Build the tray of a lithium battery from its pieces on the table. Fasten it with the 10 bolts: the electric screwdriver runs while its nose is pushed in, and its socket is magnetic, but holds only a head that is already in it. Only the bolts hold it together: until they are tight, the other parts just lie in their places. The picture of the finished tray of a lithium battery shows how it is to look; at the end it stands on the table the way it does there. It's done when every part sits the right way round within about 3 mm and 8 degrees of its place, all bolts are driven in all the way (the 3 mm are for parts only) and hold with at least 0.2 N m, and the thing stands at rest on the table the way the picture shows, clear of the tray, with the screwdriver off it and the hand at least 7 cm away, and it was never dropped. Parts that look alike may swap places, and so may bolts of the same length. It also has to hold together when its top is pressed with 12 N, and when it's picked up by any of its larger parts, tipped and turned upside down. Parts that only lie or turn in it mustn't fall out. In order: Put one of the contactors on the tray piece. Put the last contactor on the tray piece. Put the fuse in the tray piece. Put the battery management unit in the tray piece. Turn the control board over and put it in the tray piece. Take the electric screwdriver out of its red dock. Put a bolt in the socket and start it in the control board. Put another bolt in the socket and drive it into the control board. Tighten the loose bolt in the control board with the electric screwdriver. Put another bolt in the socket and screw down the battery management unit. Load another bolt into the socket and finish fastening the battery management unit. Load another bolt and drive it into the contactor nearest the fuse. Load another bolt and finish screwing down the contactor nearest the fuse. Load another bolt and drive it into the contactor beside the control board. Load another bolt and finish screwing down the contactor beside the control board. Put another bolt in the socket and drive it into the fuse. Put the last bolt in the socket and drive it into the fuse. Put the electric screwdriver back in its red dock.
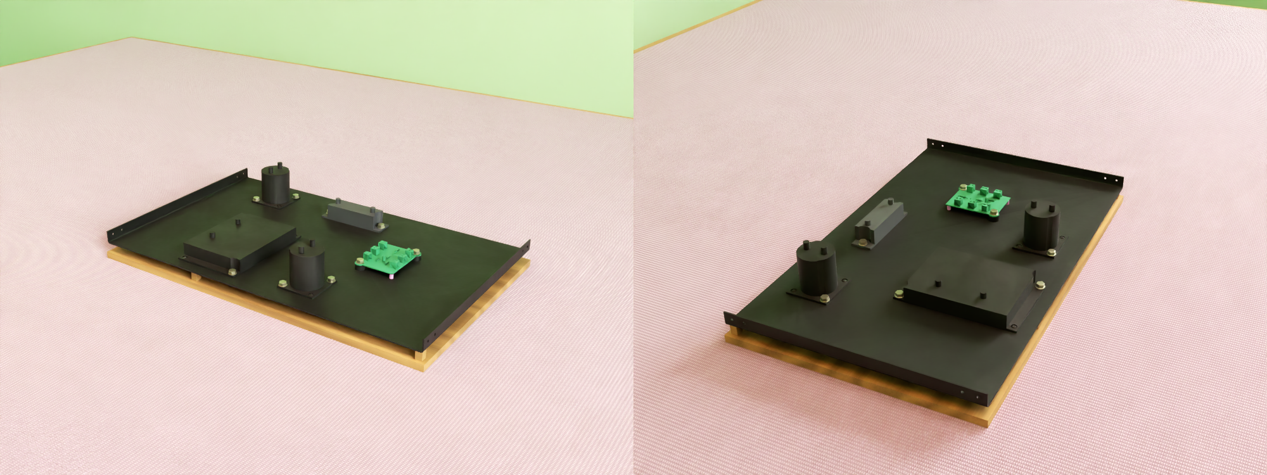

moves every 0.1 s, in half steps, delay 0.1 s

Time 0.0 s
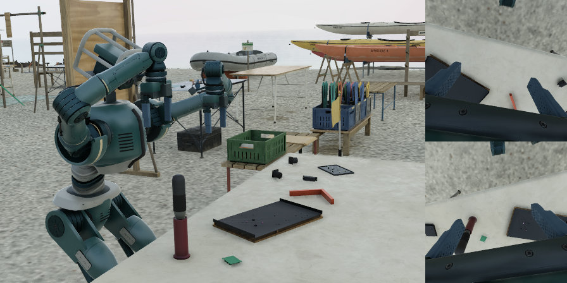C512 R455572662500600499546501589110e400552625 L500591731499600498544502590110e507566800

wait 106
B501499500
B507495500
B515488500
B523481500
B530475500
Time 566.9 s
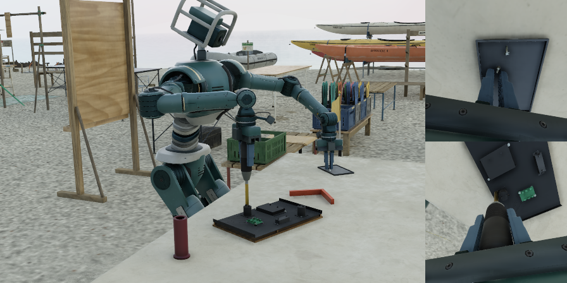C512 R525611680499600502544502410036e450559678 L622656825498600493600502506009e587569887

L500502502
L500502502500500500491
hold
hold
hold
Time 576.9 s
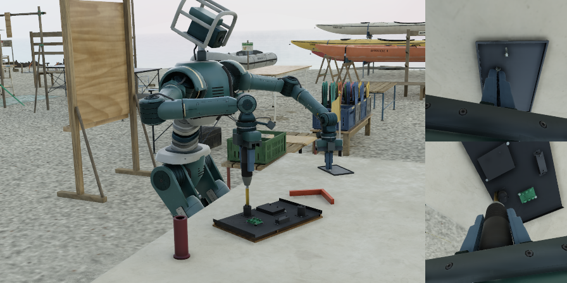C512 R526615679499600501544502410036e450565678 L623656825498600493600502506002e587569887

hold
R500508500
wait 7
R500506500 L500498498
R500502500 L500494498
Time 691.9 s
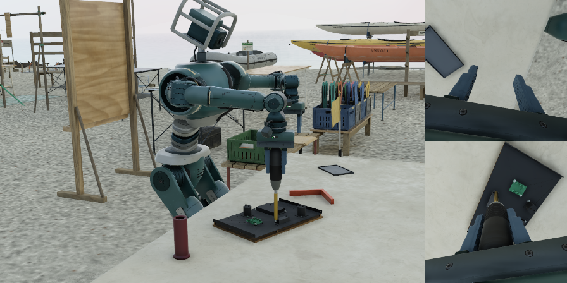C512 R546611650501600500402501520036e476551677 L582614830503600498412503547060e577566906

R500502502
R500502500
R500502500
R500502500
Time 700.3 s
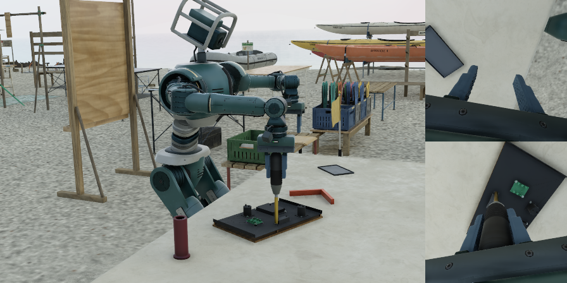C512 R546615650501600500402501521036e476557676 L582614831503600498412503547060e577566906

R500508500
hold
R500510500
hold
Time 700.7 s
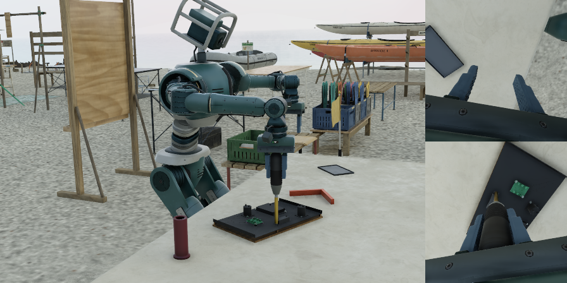C512 R546615650501600500402501521036e476557676 L582614831503600498412503547060e577566906

R500508500
hold
hold
R500508500
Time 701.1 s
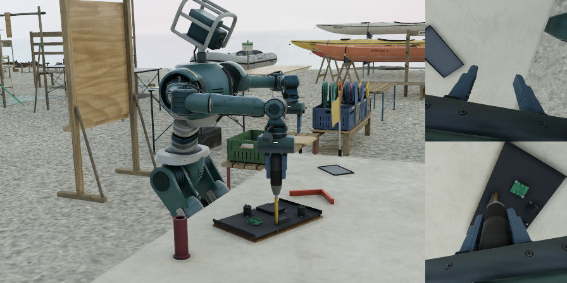C512 R546615650501600500402501521036e476557676 L582614831503600498412503547060e577566906

hold
hold
R500510500
hold
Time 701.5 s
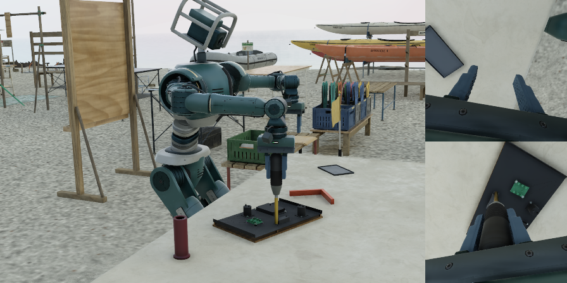C512 R546615650501600500402501521036e476557676 L582614831503600498412503547060e577566906

R500508500
hold
hold
R500508500
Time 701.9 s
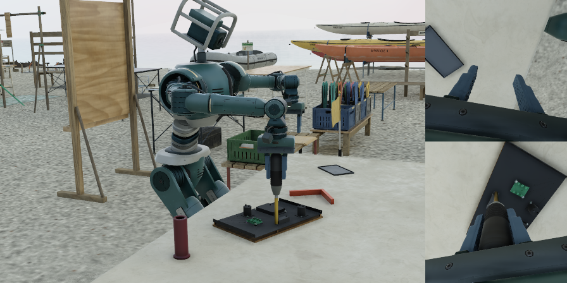C512 R546615650501600500402501520036e476557676 L582614831503600498412503547060e577566906

R500510500500502500500
hold
hold
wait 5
Re502578504
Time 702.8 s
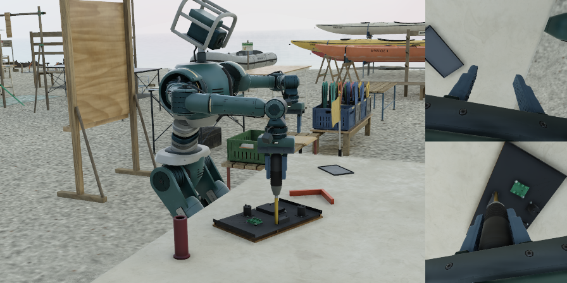C512 R546616650501600500402501521036e476557676 L582614831503600498412503547060e577566906

Le500500500
Re498552504
R496508498
hold
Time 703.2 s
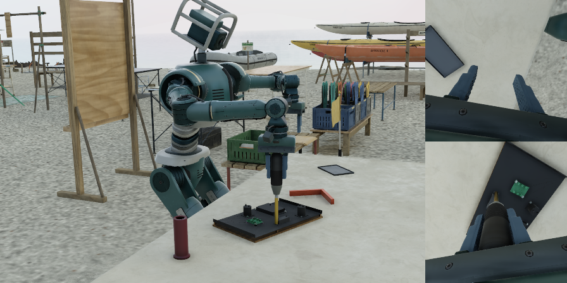C512 R546615651501600500402501521036e477566677 L583614830503600498412504547060e577565906

hold
hold
hold
R500504500
R500500498
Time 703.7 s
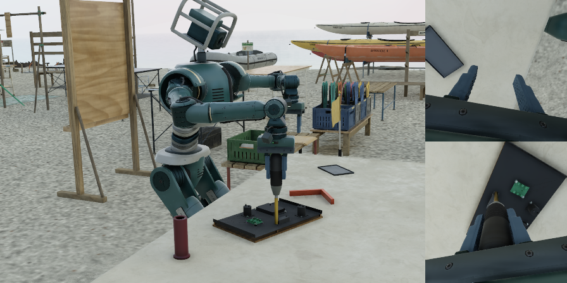C512 R546616651502600500402501521036e476567677 L582614831503600498412503547060e577565906

R498490498
R498480500
R496466500
R496448498
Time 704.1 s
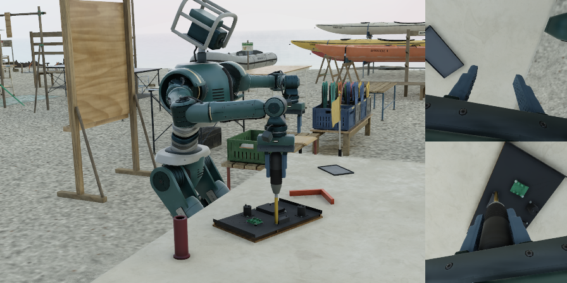C512 R546613650501600500402501521036e476566677 L582614830503600498412503547060e577565906

R496442498
R498442498
R498452500
R500466500
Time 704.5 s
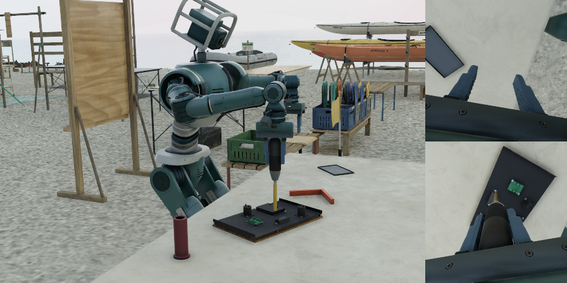C512 R545602650501600500402501521036e477563677 L582614830503600498412503547060e577565906

R500482500
hold
hold
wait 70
B500498500
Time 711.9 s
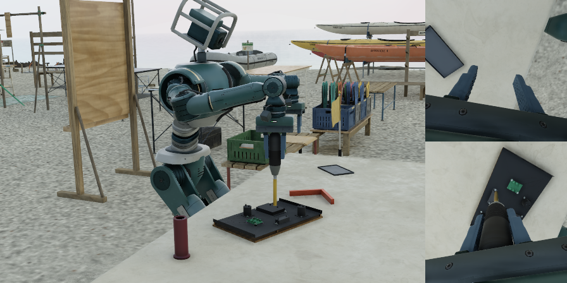C512 R545599650501600500402501521036e477562677 L582614830503600498412503547060e577565906

B500494500
B500488500
R500498500 B500482500
B500477500
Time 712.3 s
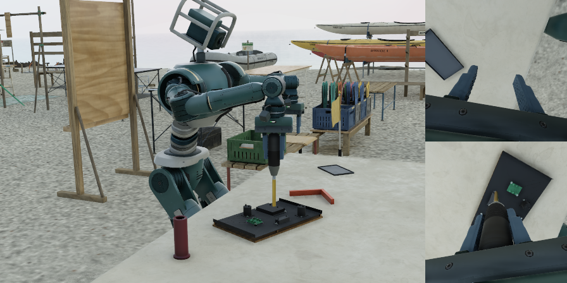C512 R543599646501600500402501521036e475562673 L581614827503600498412503547060e575565902

B500472500
B500469500
B500466500
B500464500
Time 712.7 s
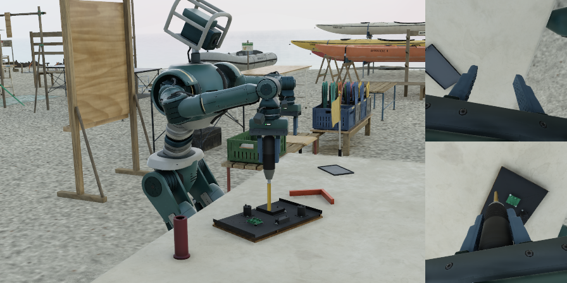C512 R539599636501600500402501521036e472562665 L576614817503600498412503547060e571565894

B500462500
B500462500
B500463500
B500464500
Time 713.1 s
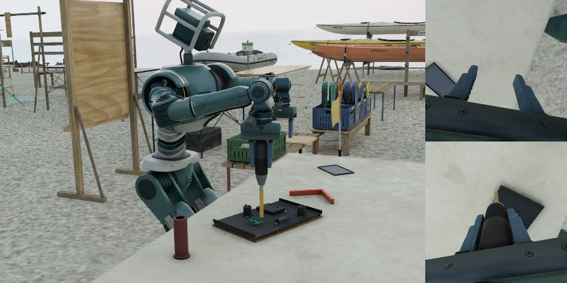C512 R532599622501600500402501521036e465562651 L569614802503600498412503547060e564565880

B500466500
B500469500
B501473500
B501477500
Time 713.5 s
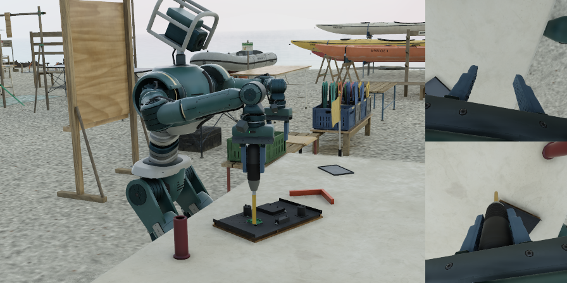C512 R526599609501600500402501521036e459562638 L563614790503600498412503547060e558565867

B500482500
B499487500
B500493500
hold
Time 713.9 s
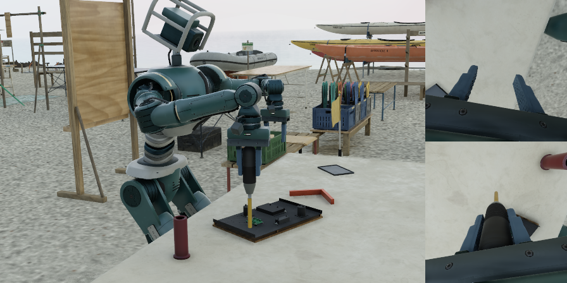C512 R522599603501600500402501521036e455562630 L560614784503600498412503547060e554565859

hold
hold
hold
hold
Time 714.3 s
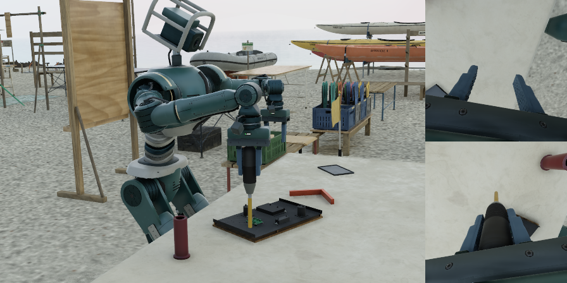C512 R523599603501600500402501521036e455562630 L560614784503600498412503547060e554565859

hold
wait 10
R494496501
R486492500
R470488499
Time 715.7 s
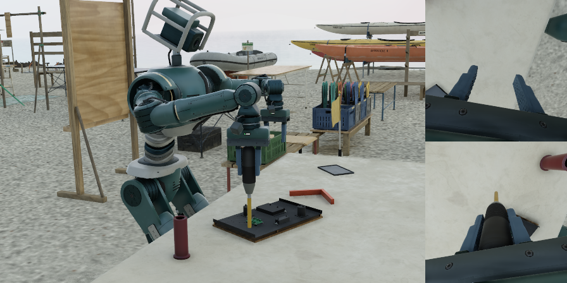C512 R522599603501600500402501521036e455561630 L560614784503600498412503547060e554565859

R452482499
R432476499
R414470499
R402466497
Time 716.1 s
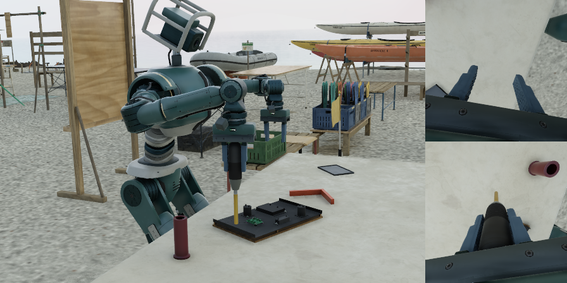C512 R511595603502600500402502521036e446561629 L560614784503600498412503547060e554565859

R396464499
R398464499
R400466499
R412470496
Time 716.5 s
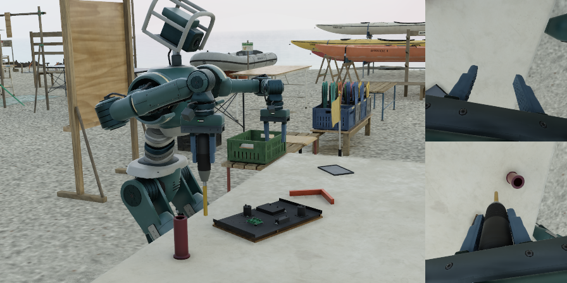C512 R489589603502600500402502521036e427558631 L560614784503600498412503547060e554565859

R426476498
R446482498
R464486500
R482490500
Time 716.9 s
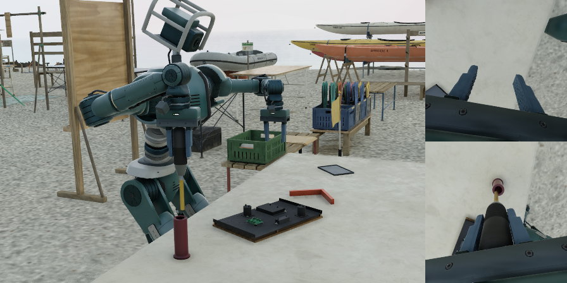C512 R475584602502600500402502521036e415557635 L560614784503600498412503547060e554565859

hold
R498498500
hold
hold
hold
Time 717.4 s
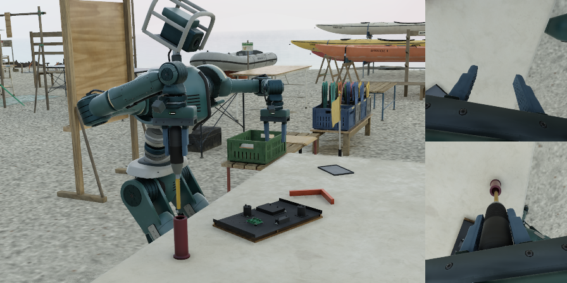C512 R474584602501600500402501521036e413556636 L560614784503600498412503547060e554565859

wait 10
R502500500
R502504498
R502508498
R502510500
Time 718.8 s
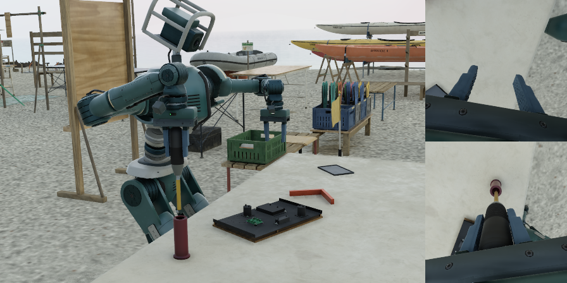C512 R474585602501600500402501521036e413556636 L560614784503600498412503547060e554565859

R502510500
R500508500
R500508500
R500510502
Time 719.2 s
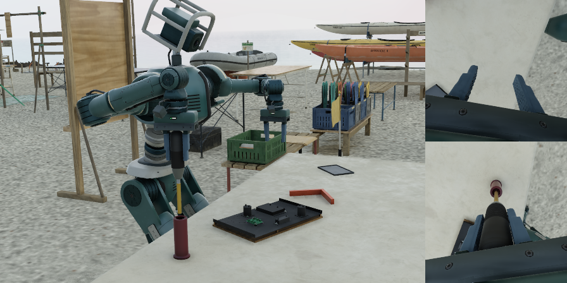C512 R474588602501600500402501521036e412557636 L560614784503600498412503547060e554565859

R500510502
R500510500
R500508500
R500508500
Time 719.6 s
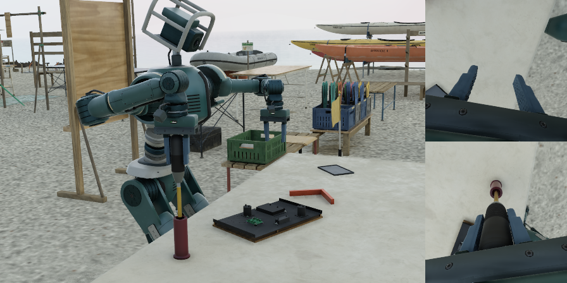C512 R474590602501600500402501521036e412556636 L560614784503600498412503547060e554565859

R500508502
R500508502
R500508500
R500510500
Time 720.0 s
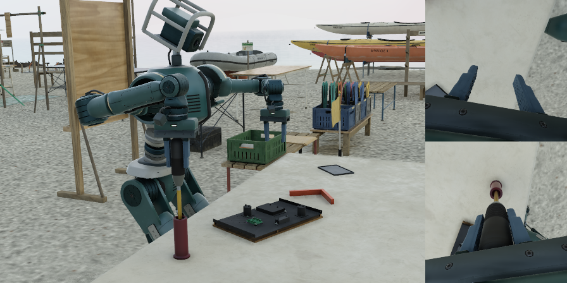C512 R474592602501600500402501521036e411556637 L560614784503600498412503547060e554565859

R500508500
hold
hold
R500498502
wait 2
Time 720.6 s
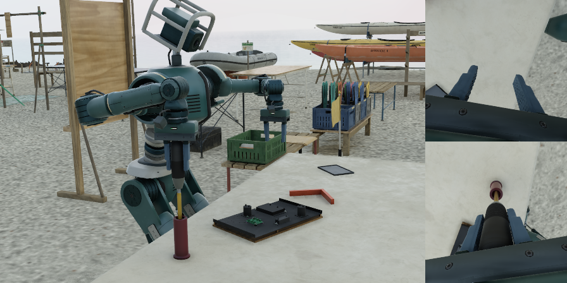C512 R474594602501600500402501521036e411556637 L560614784503600498412503547060e554565859

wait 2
R500500500
R500506500
R500516500
R500524500
R500536502
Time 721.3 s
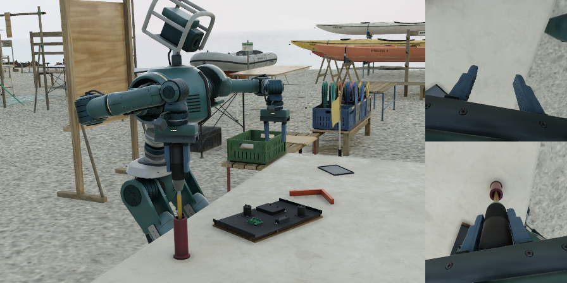C512 R474596602501600500402501521036e410556637 L560614784503600498412503547060e554565859

R500544502
R500550500
R500550500
R500546500
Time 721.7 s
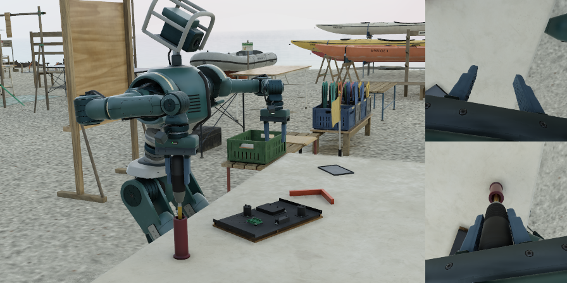C512 R474605602501600500402501521036e409556638 L560614784503600498412503547060e554565859

R498540500
R498532500
R500524502
R500516502
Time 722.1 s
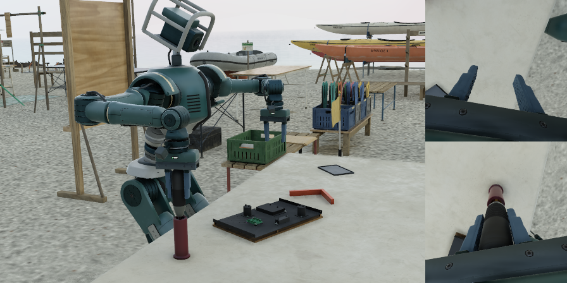C512 R474614602501600500402501521036e409556638 L560614784503600498412503547060e554565859

R500510500
R500504500
R500502500
hold
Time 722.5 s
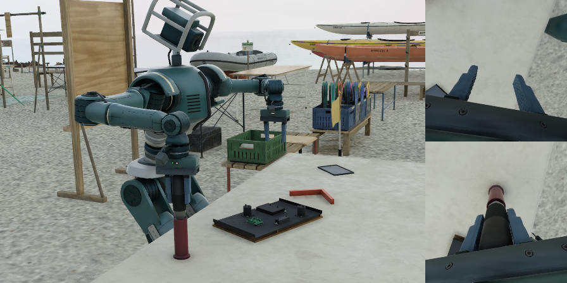C512 R474617602501600500402501521036e409556638 L560614784503600498412503547060e554565859

R500502500500500500533
R500500500
hold
hold
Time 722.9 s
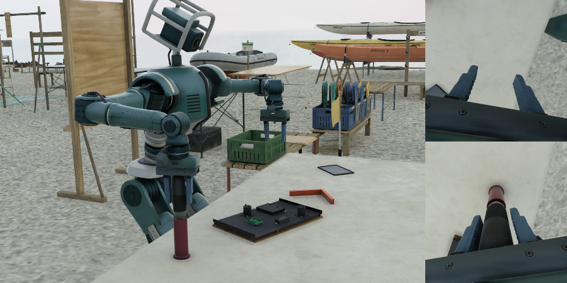C512 R474618602502600500402501521055e409556638 L560614784503600498412503547060e554565859

hold
hold
hold
R500490500
R500474500
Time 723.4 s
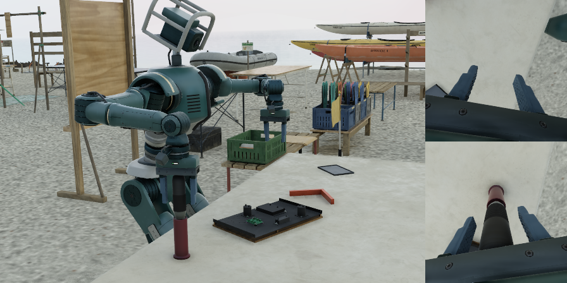C512 R474618602501600500402501521069e409556638 L560614784503600498412503547060e554565859

R500450500
R498428500
R498416500
R500416500
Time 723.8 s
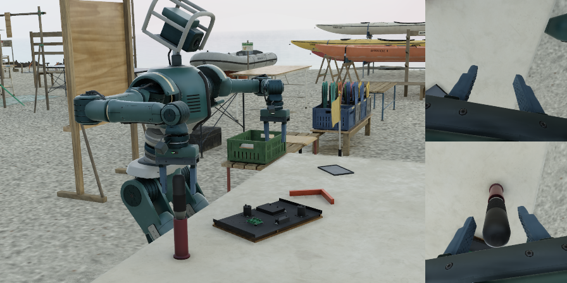C512 R474608602502600500402502521069e409556638 L560614784503600498412503547060e554565859

R502434500
R502454500
R500476500
hold
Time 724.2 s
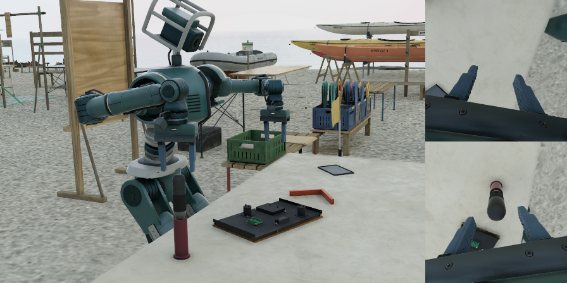C512 R474594602502600500402502521069e410556637 L560614784503600498412503547060e554565859

hold
hold
hold
hold
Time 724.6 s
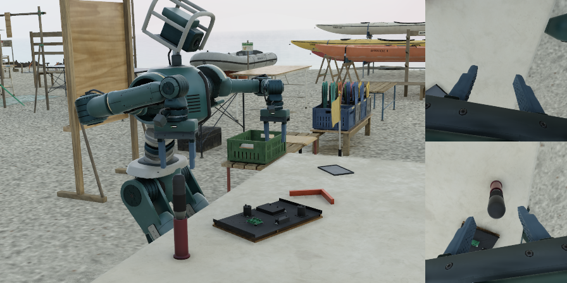C512 R474593602502600500402501521069e411556637 L560614784503600498412503547060e554565859

hold
hold
hold
hold
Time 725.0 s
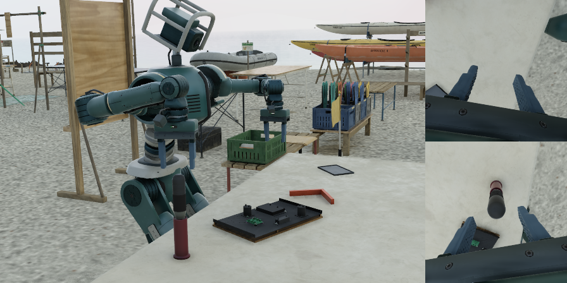C512 R474593602502600500402501521069e411556637 L560614784503600498412503547060e554565859

done
